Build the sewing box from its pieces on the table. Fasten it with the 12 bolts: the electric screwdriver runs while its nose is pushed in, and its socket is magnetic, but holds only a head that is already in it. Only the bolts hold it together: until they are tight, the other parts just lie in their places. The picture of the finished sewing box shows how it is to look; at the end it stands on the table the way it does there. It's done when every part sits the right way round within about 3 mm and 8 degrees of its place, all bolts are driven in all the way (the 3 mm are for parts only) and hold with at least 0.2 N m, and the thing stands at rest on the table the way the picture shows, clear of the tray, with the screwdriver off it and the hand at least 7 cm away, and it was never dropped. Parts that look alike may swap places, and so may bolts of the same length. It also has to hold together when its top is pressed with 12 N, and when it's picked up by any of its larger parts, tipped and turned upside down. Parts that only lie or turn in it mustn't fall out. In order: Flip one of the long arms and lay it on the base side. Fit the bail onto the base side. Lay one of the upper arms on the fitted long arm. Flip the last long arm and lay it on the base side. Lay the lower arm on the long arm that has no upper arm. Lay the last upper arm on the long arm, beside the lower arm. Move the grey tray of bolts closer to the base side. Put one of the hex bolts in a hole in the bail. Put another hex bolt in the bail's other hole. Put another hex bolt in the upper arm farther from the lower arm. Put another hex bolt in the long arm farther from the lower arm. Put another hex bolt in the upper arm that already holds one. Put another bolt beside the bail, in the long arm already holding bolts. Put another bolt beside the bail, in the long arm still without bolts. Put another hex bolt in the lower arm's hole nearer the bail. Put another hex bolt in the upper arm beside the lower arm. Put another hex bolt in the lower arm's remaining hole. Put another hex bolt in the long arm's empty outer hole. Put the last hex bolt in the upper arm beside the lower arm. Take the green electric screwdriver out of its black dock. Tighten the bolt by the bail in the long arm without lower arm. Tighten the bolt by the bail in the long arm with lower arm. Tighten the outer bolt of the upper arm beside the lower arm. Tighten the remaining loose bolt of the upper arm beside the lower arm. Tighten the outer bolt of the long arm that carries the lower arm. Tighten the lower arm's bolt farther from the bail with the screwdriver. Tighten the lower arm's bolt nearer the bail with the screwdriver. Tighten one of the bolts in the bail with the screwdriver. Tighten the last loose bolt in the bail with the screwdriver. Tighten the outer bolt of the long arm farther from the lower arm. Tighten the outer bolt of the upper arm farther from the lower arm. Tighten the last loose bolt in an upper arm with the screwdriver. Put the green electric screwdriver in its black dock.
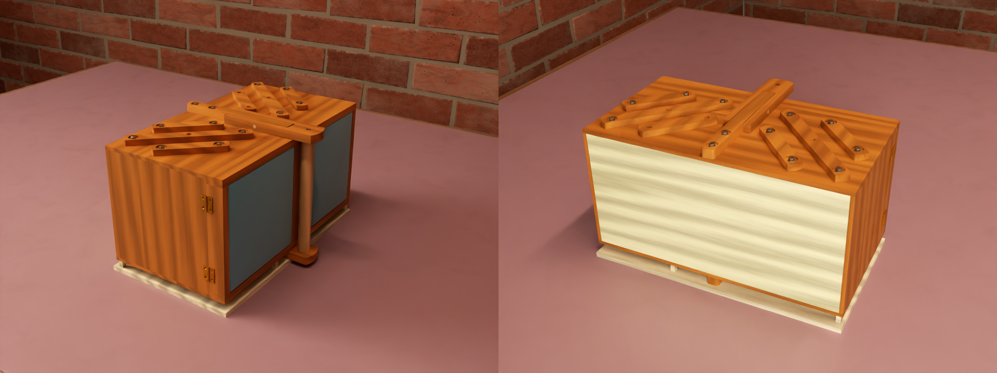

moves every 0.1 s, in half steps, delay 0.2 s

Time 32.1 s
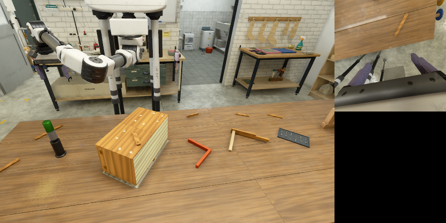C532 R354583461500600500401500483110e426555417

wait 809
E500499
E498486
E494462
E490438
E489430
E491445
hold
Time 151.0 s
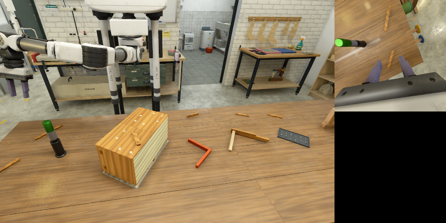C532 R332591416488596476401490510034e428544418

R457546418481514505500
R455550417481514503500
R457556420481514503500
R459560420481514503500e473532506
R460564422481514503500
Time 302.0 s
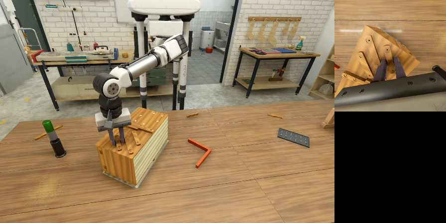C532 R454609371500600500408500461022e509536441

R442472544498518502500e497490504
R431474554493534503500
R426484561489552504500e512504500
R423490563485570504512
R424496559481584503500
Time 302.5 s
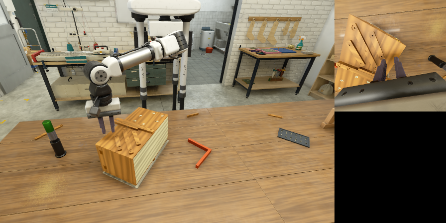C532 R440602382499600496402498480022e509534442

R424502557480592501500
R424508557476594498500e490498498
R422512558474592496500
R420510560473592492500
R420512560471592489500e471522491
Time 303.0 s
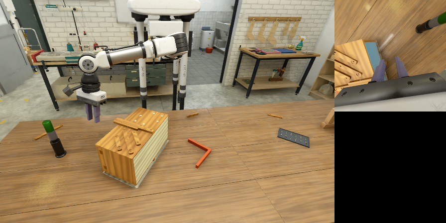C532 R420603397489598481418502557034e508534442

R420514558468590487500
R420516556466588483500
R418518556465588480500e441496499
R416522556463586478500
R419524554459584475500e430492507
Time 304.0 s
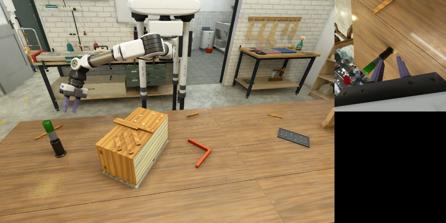C532 R376614427471583453564553555034e475536444

R427552553452572460500
R427558549452570460500
R432562548452566458500
R442566544455556463500e411528551
R452566537464542470500e431546540
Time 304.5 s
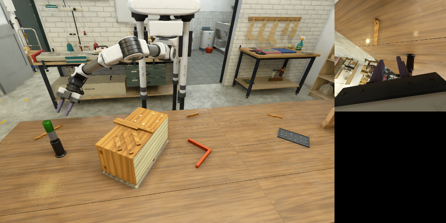C532 R358626440464573442593534485034e456542450

R465560527475528478500e456558523
R479548517488514488500
R488528510495506495500
hold
hold
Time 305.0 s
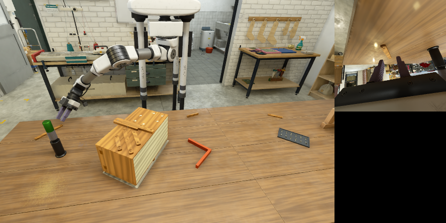C532 R346642449460565436585501448034e440553459

hold
R500502500
hold
hold
hold
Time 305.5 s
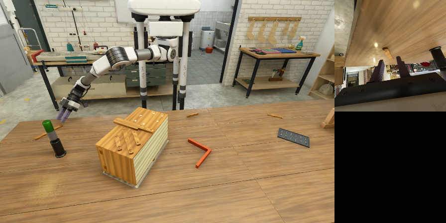C532 R346644449460565436585500447034e439555460

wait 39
R497498495
R491498493
R487500492
R485502492
R487500492
R489500492
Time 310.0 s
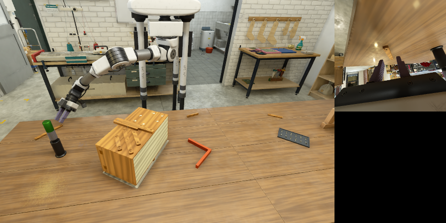C532 R343644448460565436585500447034e438556460

R493500495
hold
hold
hold
hold
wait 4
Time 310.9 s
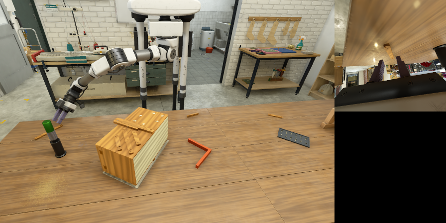C532 R342643447460565436585500447034e437556461

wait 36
R502502500500500500491
R502508502
R501516504
R501524506
R503528505
R505526505
R503520505e503524496
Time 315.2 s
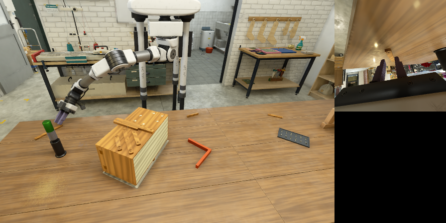C532 R342648448460565436585500447025e437560461

R501514504
R500508500e505520495
hold
hold
hold
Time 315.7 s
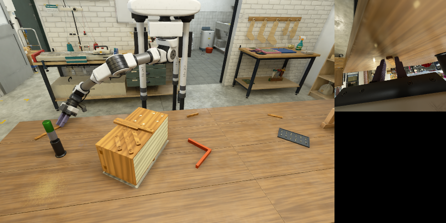C532 R343652448460565436585500447025e438565460

R502500500500500500487
hold
hold
hold
hold
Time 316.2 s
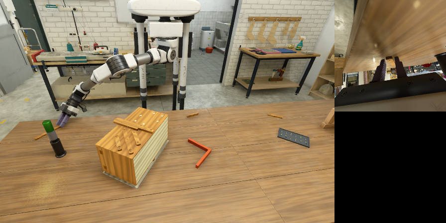C532 R343651448460565436585500447017e438564460

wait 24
R500496500
R500486500
R502470498504498503500
R506456501511496508500
R512444500524492516500
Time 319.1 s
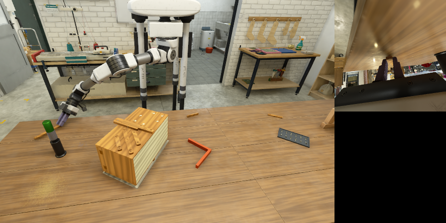C532 R343648448460566436585501448016e439562459

R519438497538486526500e566464454
R525438494552482532500
R529442496563478536500
R533448495571474536500
R539454494574472532500e611520453
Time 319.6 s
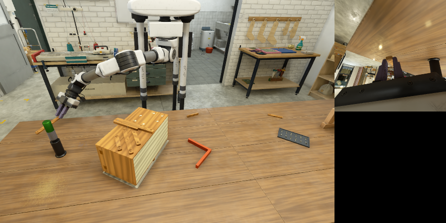C532 R349633448450575457586539468016e458556447

R543460497576472530500
R543462499577472526500
R547470499580472521500e598550481
R549472500580472517500
R555476501581474513500
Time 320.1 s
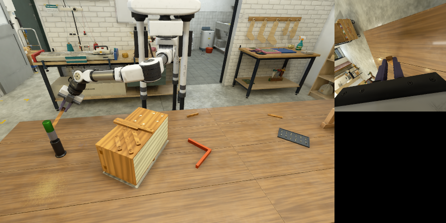C532 R360622447436577497573562528016e486565438

R559478501582476509500e584576505
R562486502580478505500
R562496502579480502500
R558508503571484501500e557580523
R550518502557490499500
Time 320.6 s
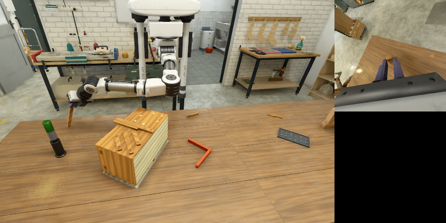C532 R376616447428561533557526578016e508585440

R543526497537494498500
R540532490519498497500
R541538484505500495500
R545540475497500493500e527504508
R545548471490500484500
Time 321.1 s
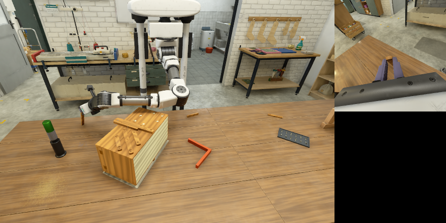C532 R388623445426550545552500585016e517598445

R543556472482500471500
R538560478476500460500
R533562481473500455506e482420473
R529558482471500453500
R527552486471500453500
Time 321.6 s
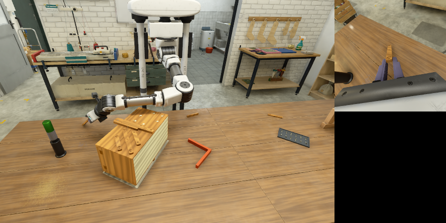C532 R399637439442573536552500585016e520586442

R520548489471500453500
R514542490469500453500e418426481
R507536491471500453500
R505530493473500455500
R503522496479500464500
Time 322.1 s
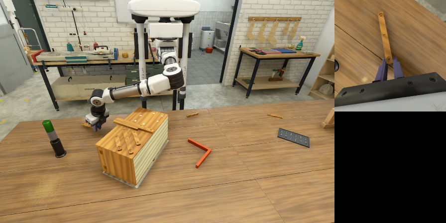C532 R404649436480597513552500585016e502568437

R502516498486500475514
R500510498490500486500
hold
hold
hold
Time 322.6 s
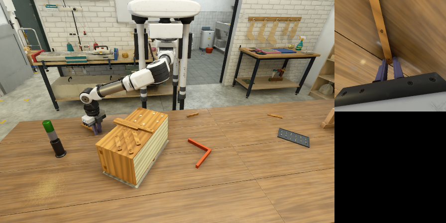C532 R404653435500600500552500585017e489563437

hold
hold
R497500504
R493500507e492494501
R482498511
R473494516
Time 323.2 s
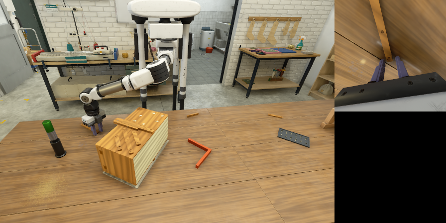C532 R404653436500600500552500585030e489563437

R464494523
R457492528
R455494529
R460494524e462498508
R471496518
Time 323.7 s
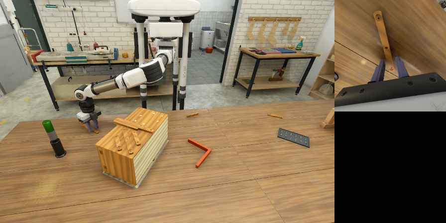C532 R394651442500600500552500585030e480564439

R482496511
R489498508
hold
hold
hold
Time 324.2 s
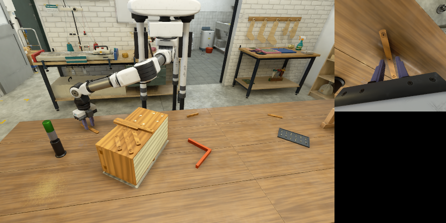C532 R389650445500600500552500585030e475563440

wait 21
R500502500500500500495
R498504500
R496506499500502500500
R496510501
R496512501
R498510500
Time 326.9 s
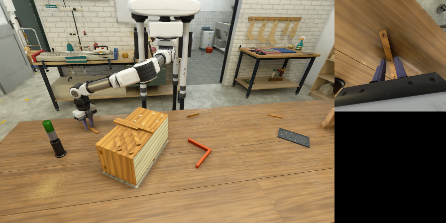C532 R389651445500600500553500585025e474564440

R500506500
R500502500
hold
R500500500500500500485
R500500500
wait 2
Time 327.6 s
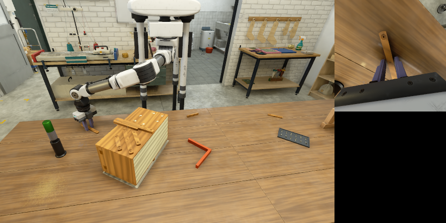C532 R388653445500600500553500585025e474565440

hold
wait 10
R500498500
R500490500
R503476496500492500500
R512454490500470500500e515468496
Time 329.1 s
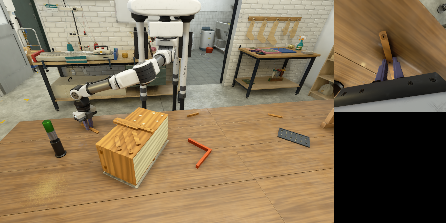C532 R388653445500600500553500585016e474565440

R519434483500446500500
R528420476500428500500e537448496
R538416467502416500500
R547418461502410500500e551444498
R554424454500408498500
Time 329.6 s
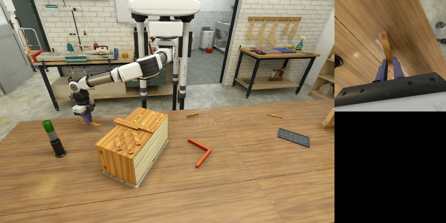C532 R393638440499600500512501599016e482554439

R559430449500408498500e556448503
R562436443500408500500
R564442441500408500500e557454509
R568450442500408500500
R570454442500408500500e557478509
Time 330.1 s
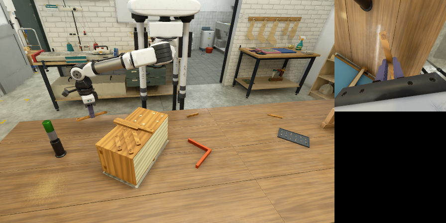C532 R409618427500600500433500574016e498540440

R574460441500406500500
R576462439500406498500e557492509
R578464440500408498500e556504507
R578468440500408500500
R577472435500408500500
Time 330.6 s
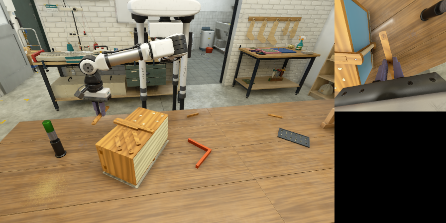C532 R428606411501600500400501497016e513537442

R576472431500408500500e537504508
R576476431500408500500
R578480431500408500500
R578482431498408498500
R578486431498408498500e513488508
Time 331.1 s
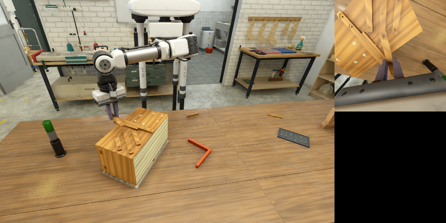C532 R449599393500600501438501422016e524537445

R577490435498412500500
R572492443498418500500
R560494451500430500500e502498502
R542496462500450500500
R524498477498470500500
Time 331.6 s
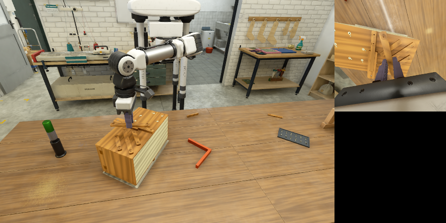C532 R469596376500600501514501401016e526536446

R511500492
hold
R500500500500500500500
hold
hold
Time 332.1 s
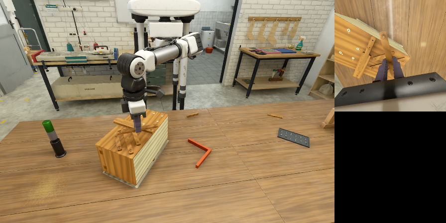C532 R474595372500600500532500405016e526536446

B498501500
B489503500
R500498500 B475507500
B460512500
B450516500
B445517501
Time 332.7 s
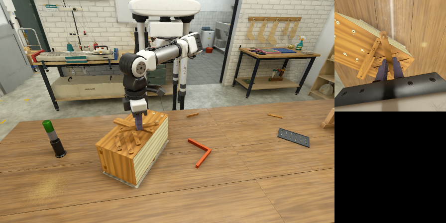C532 R475596381500600501532501405016e527536456

B445517501
B450515500
B459512500
B471509500
B486505500
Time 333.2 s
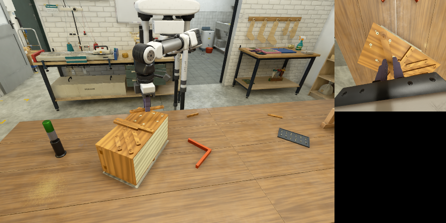C532 R479595411500600500532500405016e531536484

hold
hold
hold
hold
hold
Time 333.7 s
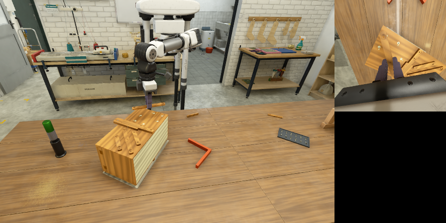C532 R480596413500600501532500405016e532536488

hold
hold
hold
hold
hold
hold
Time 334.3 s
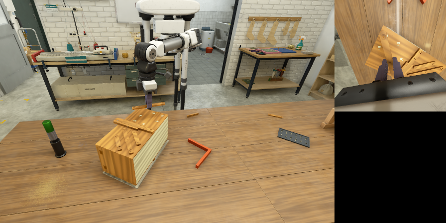C532 R480595414500600500532500405016e532536488

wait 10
R500510500
R500522502
R500538500
R500548498
R498546498
R498536500
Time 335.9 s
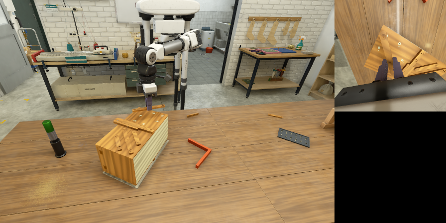C532 R480601414500600500533500405016e533539487

R500520500
R502508500
hold
hold
hold
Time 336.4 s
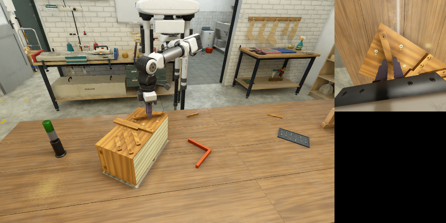C532 R480608414500600500532500405016e533542486

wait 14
R498502500
R498506498
R499508496500500498500
R499508496e492498499
R498508500
R498506502
R500506500
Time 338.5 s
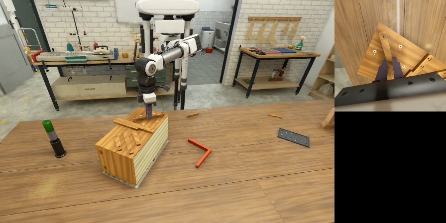C532 R479609413501600501533500405016e532542486

R500506498
R500504500
R500504502500500500514
R500502500500500500507
R500502500
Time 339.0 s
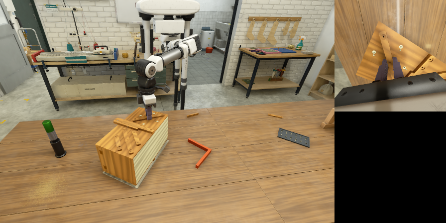C532 R479611413501600501532500405016e532543486

hold
hold
hold
hold
hold
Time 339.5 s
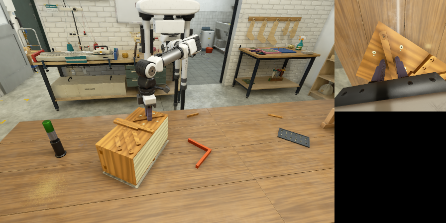C532 R479611413501600501532500405023e532543486

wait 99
R500496500
R500486500
R504478503
R514474514500504500500
R530472529500510500500
R547470546500522500500e561466536
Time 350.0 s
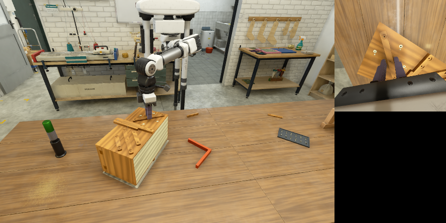C532 R480608414501600500532500405023e534541487

R560472558500538500514
R571482564500558500500
R576496567502576500500e591514553
R576504569502586500500
R576510571502590500500
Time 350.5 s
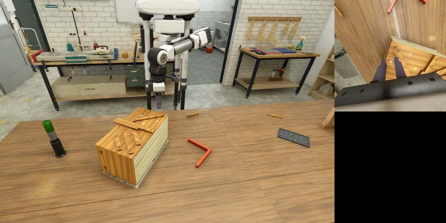C532 R495601428501600499497499400026e554536499

R576514571502592500500
R576520569502594498500
R574528567502594498500e566526569
R574534567502592498500
R572540566502592500500e557532576
